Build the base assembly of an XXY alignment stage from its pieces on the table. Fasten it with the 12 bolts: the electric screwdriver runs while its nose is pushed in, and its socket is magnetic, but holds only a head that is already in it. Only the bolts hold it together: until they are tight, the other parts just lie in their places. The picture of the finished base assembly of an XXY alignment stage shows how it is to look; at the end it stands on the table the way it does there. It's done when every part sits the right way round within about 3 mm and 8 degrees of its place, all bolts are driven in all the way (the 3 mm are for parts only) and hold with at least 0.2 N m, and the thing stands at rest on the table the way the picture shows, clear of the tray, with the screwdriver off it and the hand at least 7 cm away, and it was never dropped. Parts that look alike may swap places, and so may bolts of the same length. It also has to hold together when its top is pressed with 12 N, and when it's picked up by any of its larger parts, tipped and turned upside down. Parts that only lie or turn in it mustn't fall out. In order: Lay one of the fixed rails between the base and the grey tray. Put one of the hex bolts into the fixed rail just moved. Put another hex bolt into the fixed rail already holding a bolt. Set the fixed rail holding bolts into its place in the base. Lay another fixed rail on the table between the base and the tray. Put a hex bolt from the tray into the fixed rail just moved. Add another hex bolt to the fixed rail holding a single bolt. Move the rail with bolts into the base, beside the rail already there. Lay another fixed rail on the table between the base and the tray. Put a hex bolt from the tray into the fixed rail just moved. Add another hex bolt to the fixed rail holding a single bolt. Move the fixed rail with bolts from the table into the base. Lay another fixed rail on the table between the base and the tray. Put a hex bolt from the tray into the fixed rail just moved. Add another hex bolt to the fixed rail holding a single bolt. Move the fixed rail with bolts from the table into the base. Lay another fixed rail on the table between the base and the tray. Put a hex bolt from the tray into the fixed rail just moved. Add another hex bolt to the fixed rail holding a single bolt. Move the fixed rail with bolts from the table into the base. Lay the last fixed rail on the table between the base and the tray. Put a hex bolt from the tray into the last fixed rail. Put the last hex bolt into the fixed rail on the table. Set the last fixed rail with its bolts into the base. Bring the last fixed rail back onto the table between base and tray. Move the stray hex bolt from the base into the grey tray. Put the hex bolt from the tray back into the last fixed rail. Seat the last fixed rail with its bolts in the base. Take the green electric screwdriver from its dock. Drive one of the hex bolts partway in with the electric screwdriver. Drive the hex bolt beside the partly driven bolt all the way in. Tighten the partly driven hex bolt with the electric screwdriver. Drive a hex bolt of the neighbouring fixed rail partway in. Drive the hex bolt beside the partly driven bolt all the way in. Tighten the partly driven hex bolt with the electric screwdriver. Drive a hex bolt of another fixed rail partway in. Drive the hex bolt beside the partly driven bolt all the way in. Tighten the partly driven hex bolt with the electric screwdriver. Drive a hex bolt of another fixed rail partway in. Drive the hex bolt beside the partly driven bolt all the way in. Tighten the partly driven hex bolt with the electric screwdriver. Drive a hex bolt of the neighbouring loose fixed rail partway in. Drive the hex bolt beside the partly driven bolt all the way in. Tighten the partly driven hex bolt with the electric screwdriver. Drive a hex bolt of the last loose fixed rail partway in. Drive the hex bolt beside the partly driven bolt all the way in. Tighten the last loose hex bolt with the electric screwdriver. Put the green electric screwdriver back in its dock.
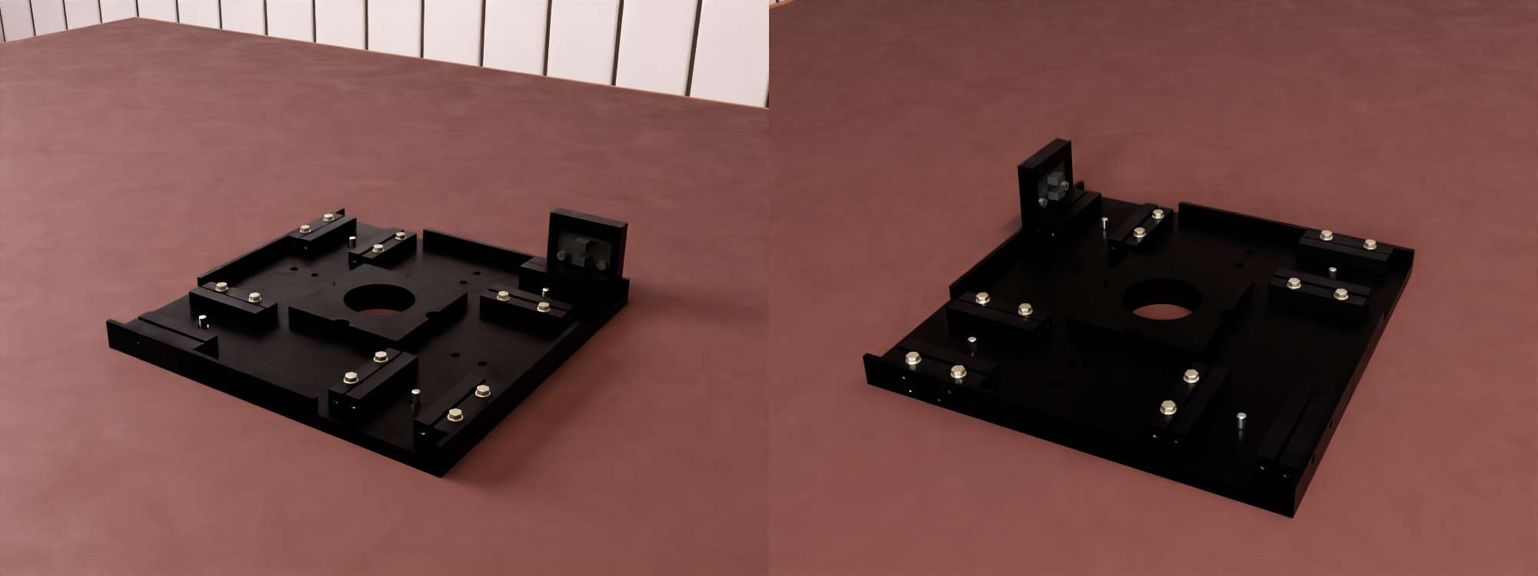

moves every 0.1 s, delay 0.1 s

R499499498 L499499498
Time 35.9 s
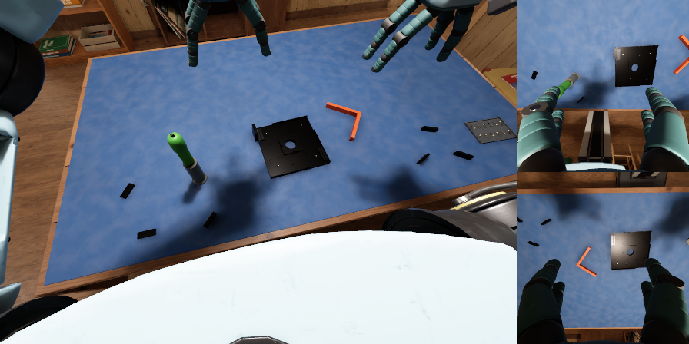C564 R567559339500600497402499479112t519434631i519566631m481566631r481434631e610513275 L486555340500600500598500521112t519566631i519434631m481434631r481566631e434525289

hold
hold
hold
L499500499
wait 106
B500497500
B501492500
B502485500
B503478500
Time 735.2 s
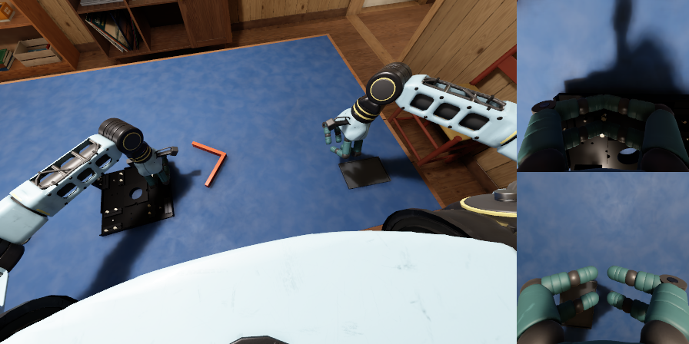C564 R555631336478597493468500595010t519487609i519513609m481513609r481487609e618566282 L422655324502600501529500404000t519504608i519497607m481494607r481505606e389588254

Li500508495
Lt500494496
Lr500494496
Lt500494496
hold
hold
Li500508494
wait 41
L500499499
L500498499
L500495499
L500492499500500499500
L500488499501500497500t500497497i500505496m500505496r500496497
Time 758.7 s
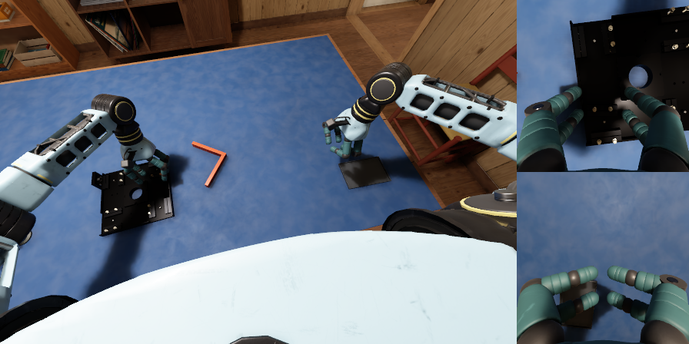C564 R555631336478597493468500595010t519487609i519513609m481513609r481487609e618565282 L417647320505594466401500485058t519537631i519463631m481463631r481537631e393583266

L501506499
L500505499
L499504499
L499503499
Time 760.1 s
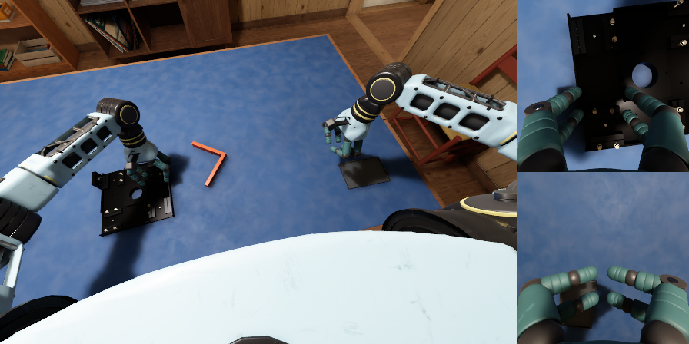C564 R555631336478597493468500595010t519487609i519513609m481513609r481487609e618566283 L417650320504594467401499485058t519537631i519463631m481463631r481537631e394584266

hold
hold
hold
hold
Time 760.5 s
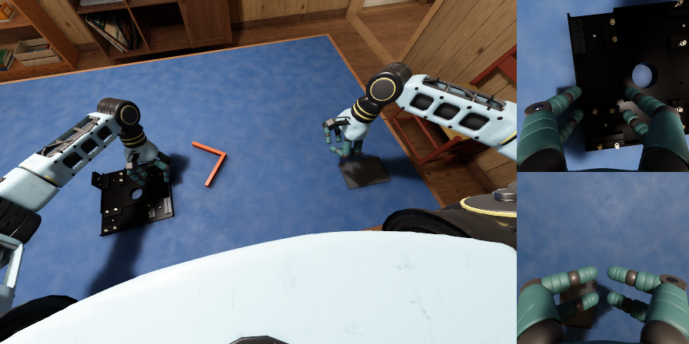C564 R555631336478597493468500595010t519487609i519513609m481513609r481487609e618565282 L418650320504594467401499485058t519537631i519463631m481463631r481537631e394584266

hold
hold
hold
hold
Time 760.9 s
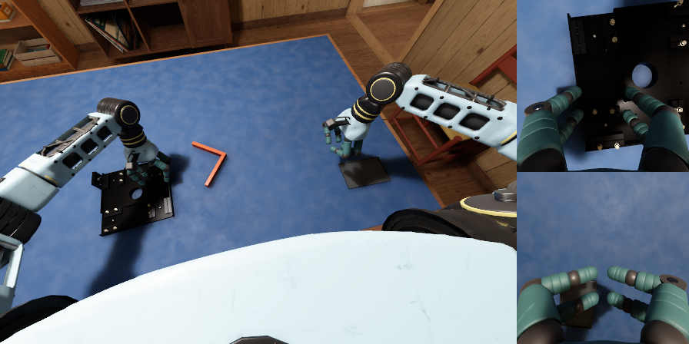C564 R555631336478597493468500595010t519487609i519513609m481513609r481487609e618565282 L418650320504594467401499485058t519537631i519463631m481463631r481537631e394584266

hold
hold
hold
hold
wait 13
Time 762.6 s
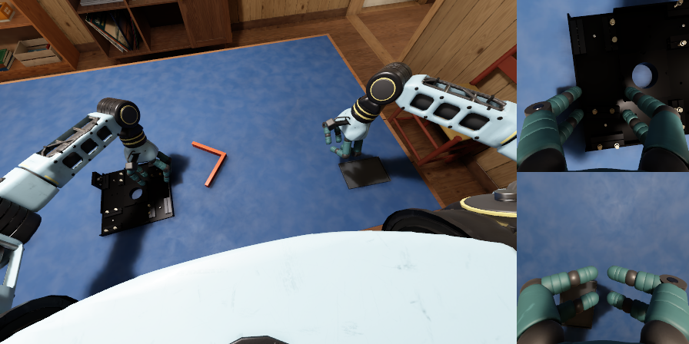C564 R555631336478597493468500595010t519487609i519513609m481513609r481487609e618565282 L418650320504594467401499485058t519537631i519463631m481463631r481537631e394584266

hold
hold
hold
hold
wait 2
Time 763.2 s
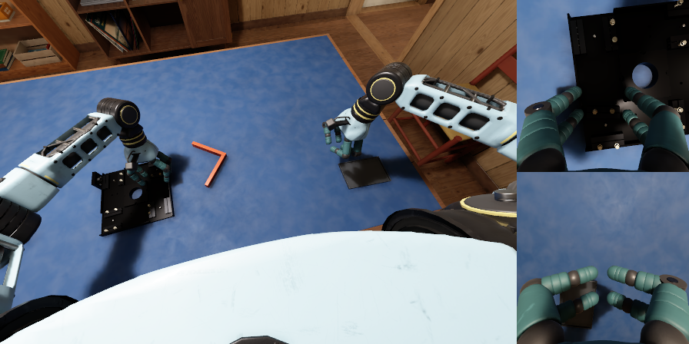C564 R555631336478597493468500595010t519487609i519513609m481513609r481487609e618565282 L418650320504594467401499485058t519537631i519463631m481463631r481537631e394584266

hold
hold
hold
hold
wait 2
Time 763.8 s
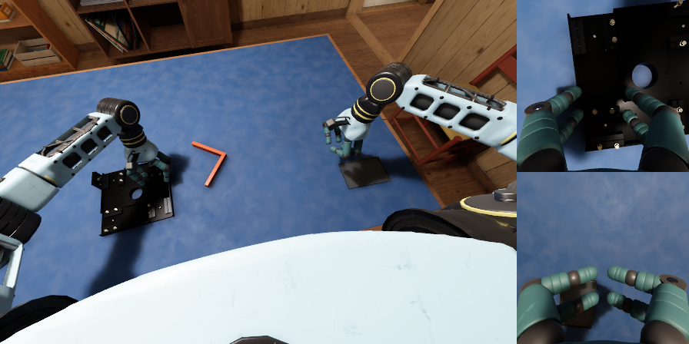C564 R555631336478597493468500595010t519487609i519513609m481513609r481487609e618565282 L417650320504594467401499485058t519537631i519463631m481463631r481537631e394584266

hold
hold
hold
hold
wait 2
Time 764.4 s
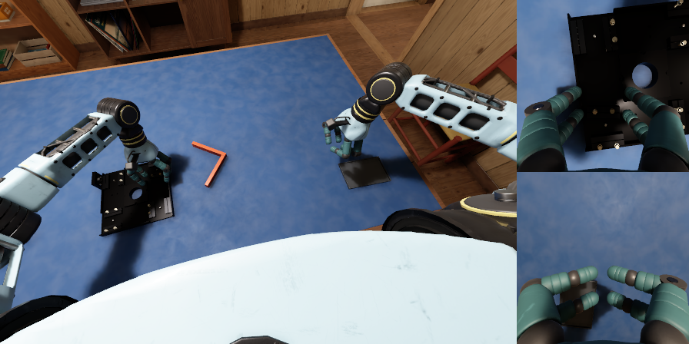C564 R555631336478597493468500595010t519487609i519513609m481513609r481487609e618565282 L418650320504594467401499485058t519537631i519463631m481463631r481537631e394584266

hold
hold
hold
hold
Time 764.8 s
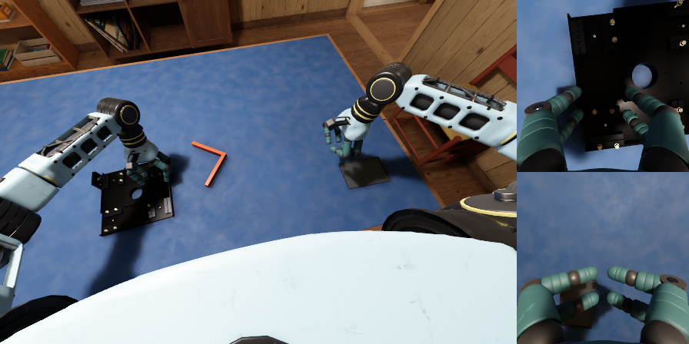C564 R555631336478597493468500595010t519487609i519513609m481513609r481487609e618565282 L417650320504594467401499485058t519537631i519463631m481463631r481537631e394584266

hold
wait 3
Lt500498500i500502500m500502500r500498500
L499500499t500497500i500505500m500505500r500495500
Lt500491499i500513498m500513498r500487498
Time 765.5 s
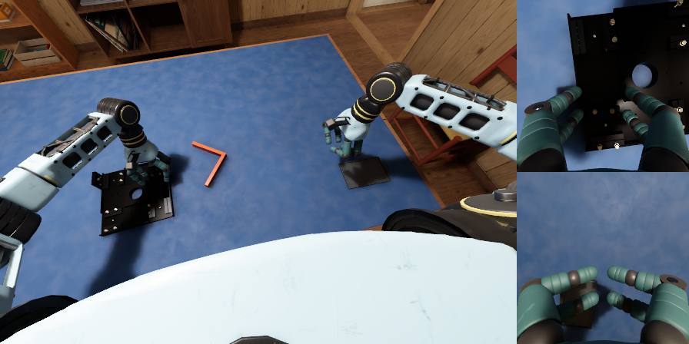C564 R555631336478597493468500595010t519487609i519513609m481513609r481487609e618565282 L418650320504594467401499485056t519536631i519464631m481464631r481537631e394584266

Lt500486497i500522495m500522495r500478495
Lt500498500i500501500m500501500r500498500
hold
Lr500506502
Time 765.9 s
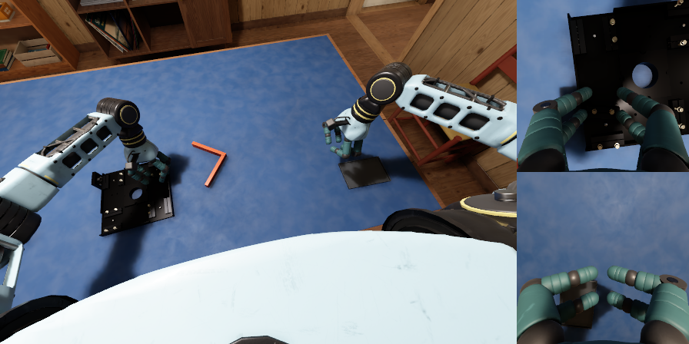C564 R555631336478597493468500595010t519487609i519513609m481513609r481487609e618565282 L417650320504594467401499485035t519528630i519477630m481469631r481527630e394584266

hold
hold
Lt500499500i500502500m500502500r500499500
Lt500494499i500509499m500509499r500491499
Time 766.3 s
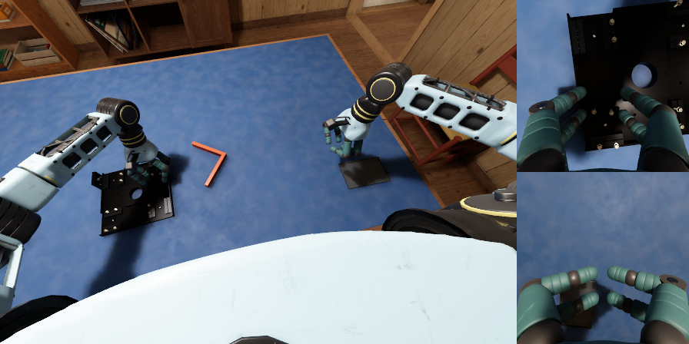C564 R555631336478597493468500595010t519487609i519513609m481513609r481487609e618566282 L417650320504594467401499485046t519531631i519470631m481468631r481531631e394584266

Lt500489498i500517496m500517496r500483496
Lt500485496i500523493m500525493r500476493
Lt500502501i500495501m500503500r500500501
Lm500501500r500505502
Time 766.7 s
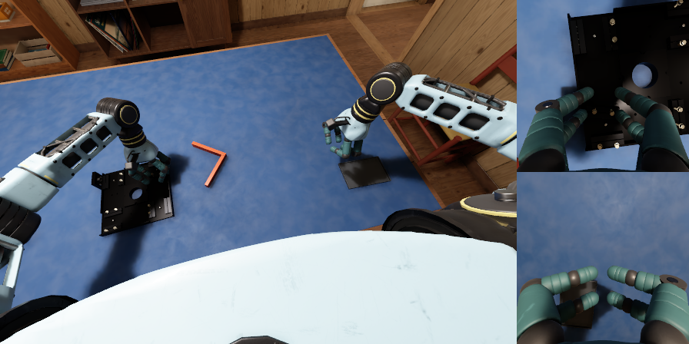C564 R555631336478597493468500595010t519487609i519513609m481513609r481487609e618565282 L417649320504594467401499485016t519519628i519487627m481477629r481523629e394584266

Lm500495502r500507502
Lm500494502
Lm500494502r500505501
Lm500494502r500501501
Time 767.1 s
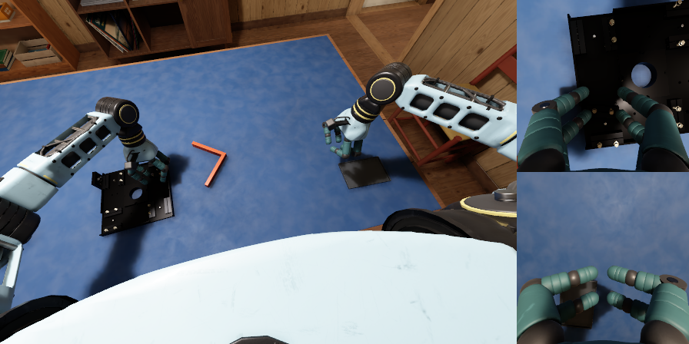C564 R555631336478597493468500595010t519487609i519513609m481513609r481487609e618566283 L417649320504594467401499485038t519527631i519473631m481476630r481528631e394584266

Lm500493502r500499500
hold
Lm500494502
Lm500497501
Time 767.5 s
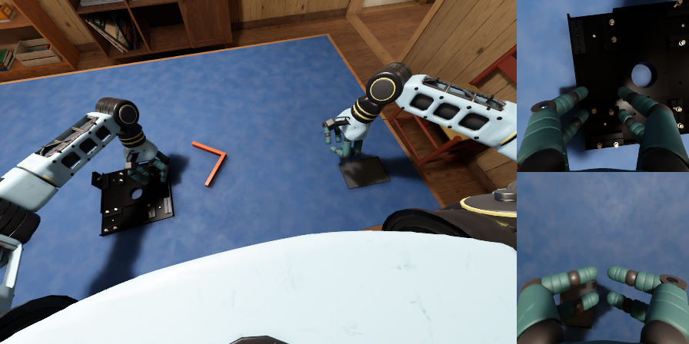C564 R555631336478597493468500595010t519487609i519513609m481513609r481487609e618566283 L417650320505594467401499485040t519528631i519472631m481471631r481529631e394584266

Lm500499500
Lm500502500
Lm500503499r500499500
Lm500504499
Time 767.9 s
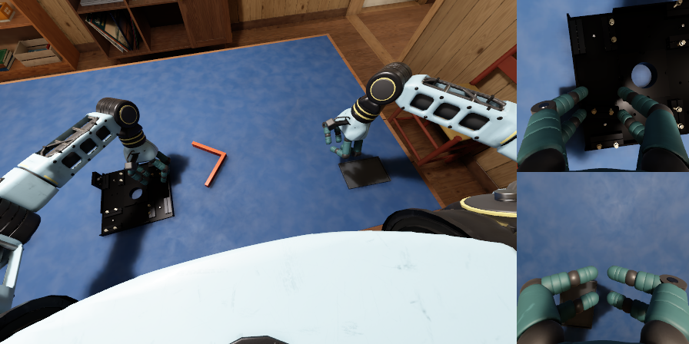C564 R555631336478597493468500595010t519487609i519513609m481513609r481487609e618566283 L417650320504594467401499485040t519528631i519472631m481468632r481529631e394584266

Lm500504499
Lm500505499
hold
Lm500505499
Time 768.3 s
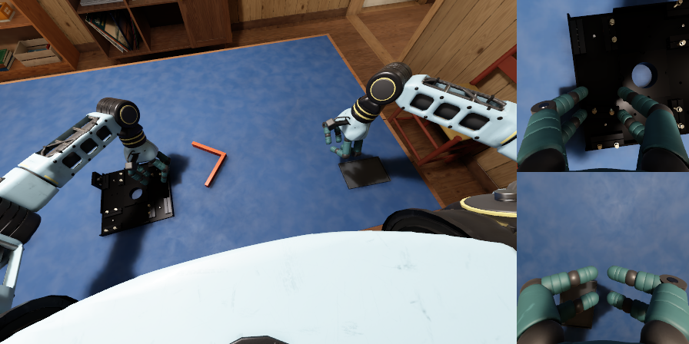C564 R555631336478597493468500595010t519487609i519513609m481513609r481487609e618565282 L417650320504594467401499485040t519528631i519472631m481469631r481529631e394584266

Lm500505499
hold
Lm500506499
hold
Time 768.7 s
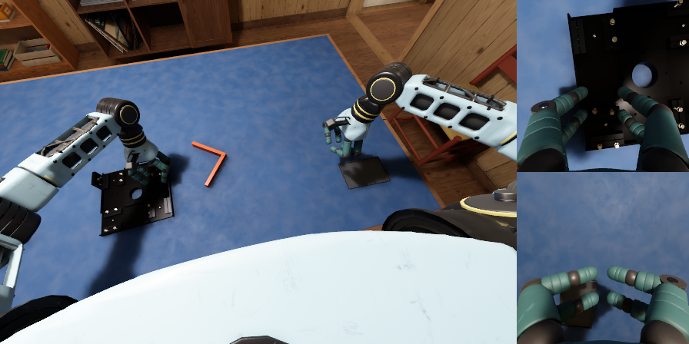C564 R555631336478597493468500595010t519487609i519513609m481513609r481487609e618565282 L417650320504594467401499485040t519528631i519472631m481470631r481529631e394584266

Lr500498500
Lm500502500
Lm500500501r500499500
Lm500499501
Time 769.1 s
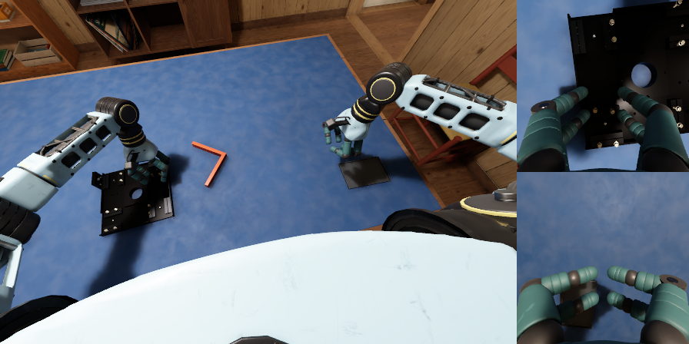C564 R555631336478597493468500595010t519487609i519513609m481513609r481487609e618566283 L417649320504594467401499485040t519528631i519472631m481473630r481529631e394584266

Lm500499501
hold
hold
hold
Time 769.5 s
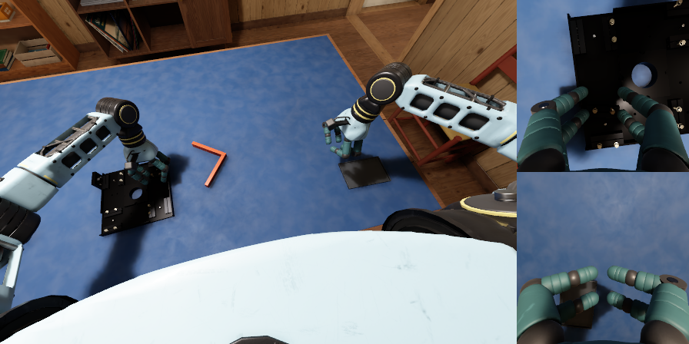C564 R555631336478597493468500595010t519487609i519513609m481513609r481487609e618566283 L417649320504594467401499485040t519528631i519472631m481472631r481529631e394584266

hold
hold
hold
hold
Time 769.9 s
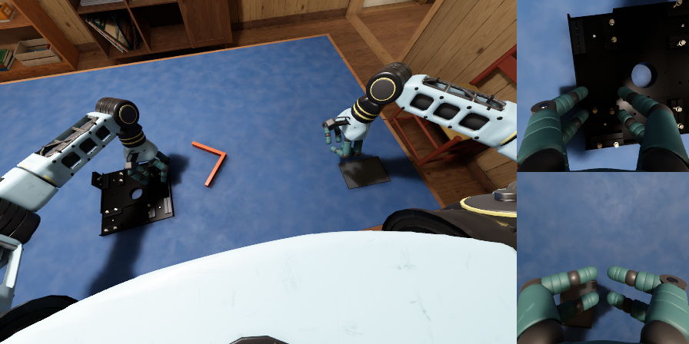C564 R555631336478597493468500595010t519487609i519513609m481513609r481487609e618566283 L417650320504594467401499485040t519528631i519472631m481472631r481529631e394584266

hold
hold
hold
hold
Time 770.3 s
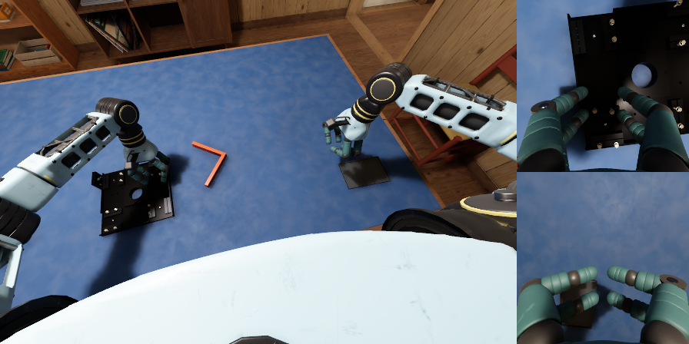C564 R555631336478597493468500595010t519487609i519513609m481513609r481487609e618566283 L417650320505594467401499485040t519528631i519472631m481471631r481529631e394584266

hold
hold
hold
hold
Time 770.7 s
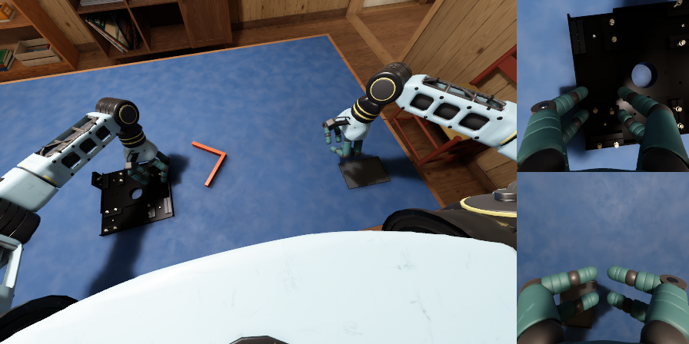C564 R555631336478597493468500595010t519487609i519513609m481513609r481487609e618566283 L417650320505594467401499485040t519528631i519472631m481472631r481529631e394584266

hold
hold
hold
hold
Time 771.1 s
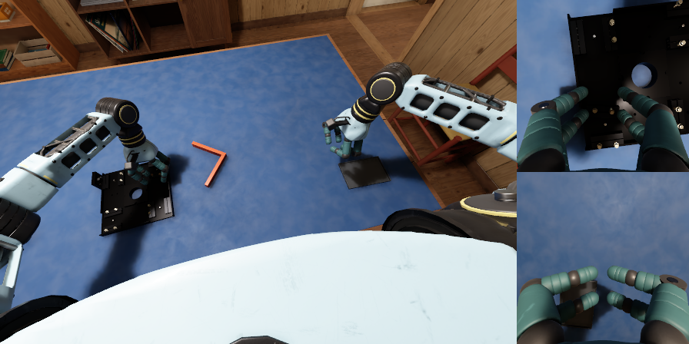C564 R555631336478597493468500595010t519487609i519513609m481513609r481487609e618566283 L417650320505594467401499485040t519528631i519472631m481471631r481529631e394584266

hold
hold
hold
hold
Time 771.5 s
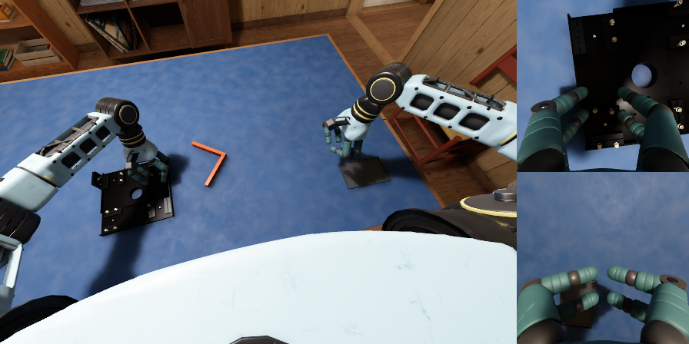C564 R555631336478597493468500595010t519487609i519513609m481513609r481487609e618566283 L417650320504594467401499485040t519528631i519472631m481471631r481529631e394584266

hold
hold
hold
hold
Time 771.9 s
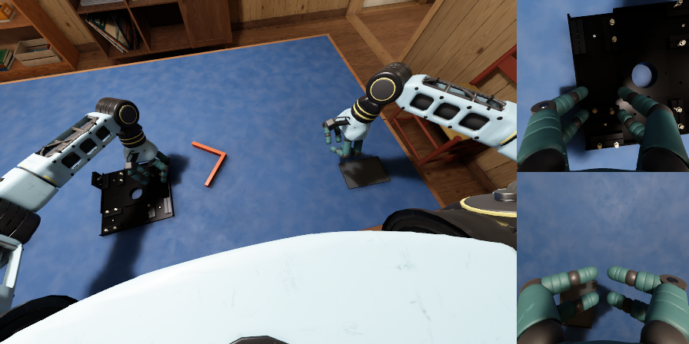C564 R555631336478597493468500595010t519487609i519513609m481513609r481487609e618566283 L417650320505594467401499485040t519528631i519472631m481472631r481529631e394584266

hold
hold
hold
hold
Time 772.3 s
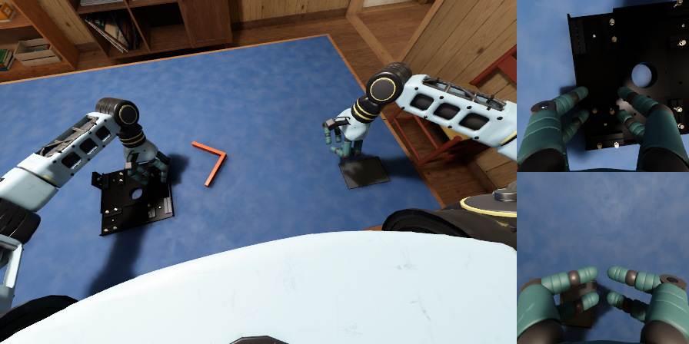C564 R555631336478597493468500595010t519487609i519513609m481513609r481487609e618566283 L417650320505594467401499485040t519528631i519472631m481472631r481529631e394584266

L499501499500500499500
L499501499500500498500
Lt500499500i500501500m500501500
Lt500495499i500508499m500508499r500492499
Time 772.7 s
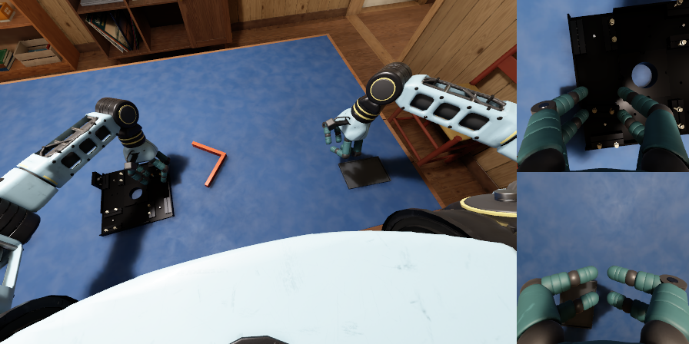C564 R555631336478597493468500595010t519487609i519513609m481513609r481487609e618566283 L417650320506594467401500485040t519528631i519472631m481471631r481529631e394584266

L500501499t500493498i500510498m500510498r500491498
Lt500494499r500491499
Lt500495499i500507498m500509498r500491498
Lt500502501i500496501m500499501r500500501
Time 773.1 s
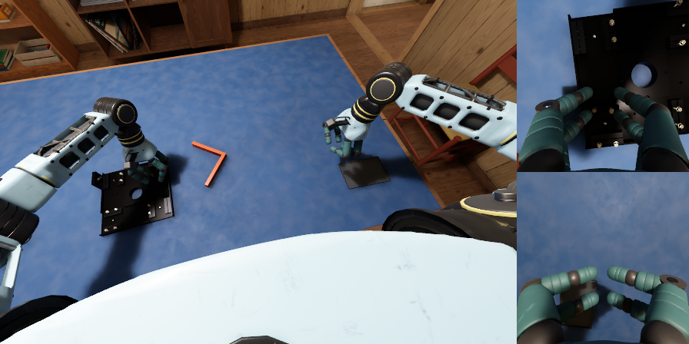C564 R555631336478597493468500595010t519487609i519513609m481513609r481487609e618566283 L417649320506594467401501484024t519521630i519481630m481477630r481524630e394584266

Lt500498501i500501502m500498501r500503501
Li500501502
Lt500496501m500498501
Lt500496500i500505500r500502501
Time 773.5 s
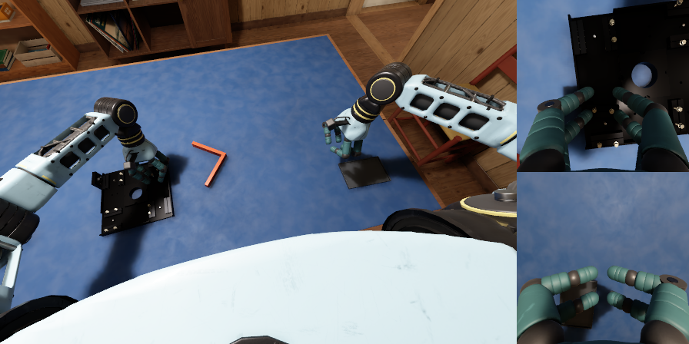C564 R555631336478597493468500595010t519487609i519513609m481513609r481487609e618566283 L417649320506594467401501485022t519519631i519481631m481477630r481525630e394584266

Lt500495500i500505500
Lt500495500i500505500
Lt500495500i500505500
Lt500495500i500505500
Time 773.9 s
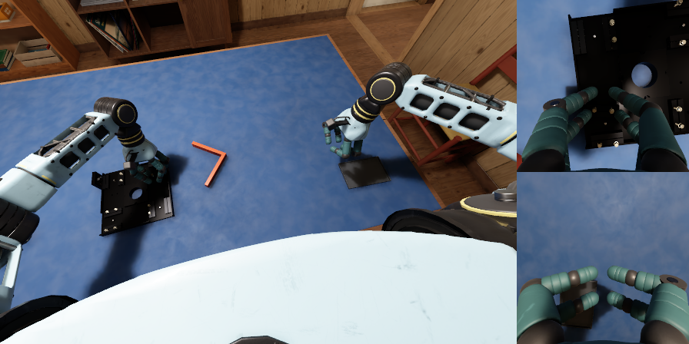C564 R555631336478597493468500595010t519487609i519513609m481513609r481487609e618566283 L417649320506594467401501485011t519514631i519487631m481476631r481525630e394584266

Lt500495500i500505500
Lt500495500i500505500
Lt500495500i500505500r500501501
Lt500499499i500502499m500501500r500499500
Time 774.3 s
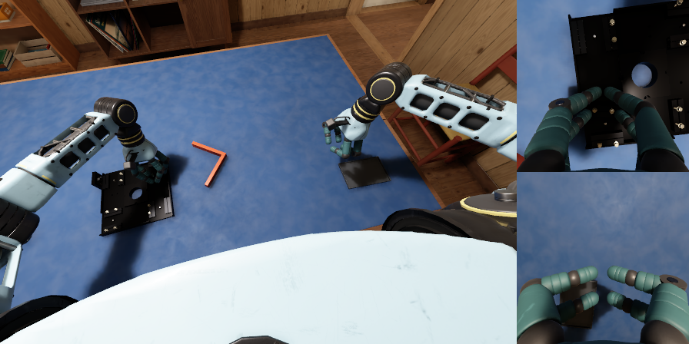C564 R555631336478597493468500595010t519487609i519513609m481513609r481487609e618566283 L417649320506594467401501485000t519508631i519492631m481476631r481526630e394584266

Lt500496498i500508497m500508499r500492499
Lt500491495i500515492m500517495r500483495
Lt500486493i500521488m500524492r500476492
hold
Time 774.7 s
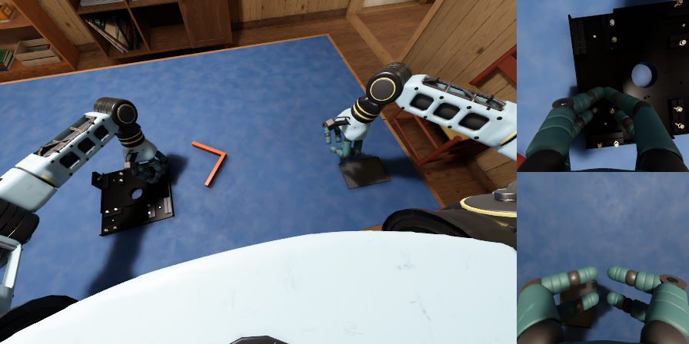C564 R555631336478597493468500595010t519487609i519513609m481513609r481487609e618566283 L417649320506594467401501484000t519505630i519497630m481478630r481524630e394584266

Lt500488494i500518489
hold
hold
Lm500519492r500479493
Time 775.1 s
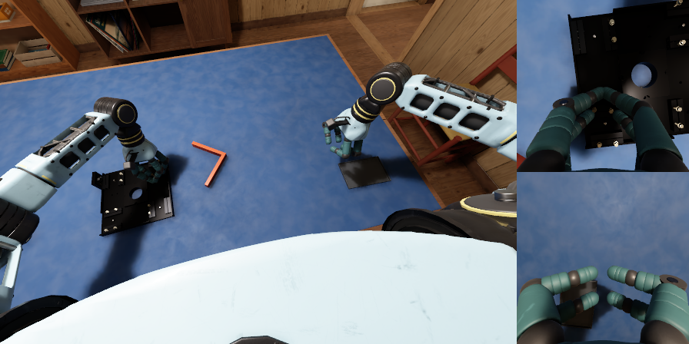C564 R555631336478597493468500595010t519487609i519513609m481513609r481487609e618566283 L417649320506594467401501485000t519504629i519497629m481481630r481522630e394584266

hold
hold
hold
hold
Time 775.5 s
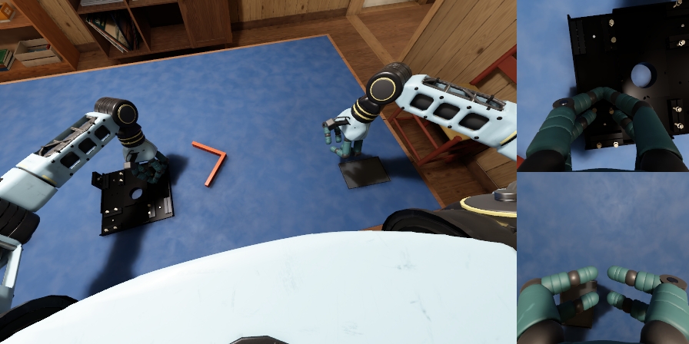C564 R555631336478597493468500595010t519487609i519513609m481513609r481487609e618566283 L417649320505594467401500485000t519504629i519497630m481483629r481521630e394584266

hold
Lm500517493
hold
Lt500488494i500519489
